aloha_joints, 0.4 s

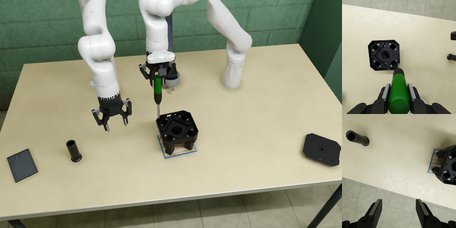R joints 12 22 7 81 175 -71 15, 550 -262 299, 10 4 -99, -32 95 1, 60. L joints 69 41 58 45 -38 107 -38, 420 -96 376, -2 -3 -100, 12 -99 2, 31. Camera 1292 -143 1121, -68 7 -73, 12 99 -1
[1.210, 0.721, 1.017, 0.785, -0.656, 1.863, -0.664, 0.36, 0.205, 0.380, 0.130, 1.419, 3.056, -1.243, 0.257, 0.70]

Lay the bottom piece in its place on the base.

[1.087, 0.799, 0.977, 0.573, -0.803, 1.987, -1.006, 0.24, 0.104, 0.244, 0.054, 1.555, 2.968, -1.134, 0.638, 0.70]
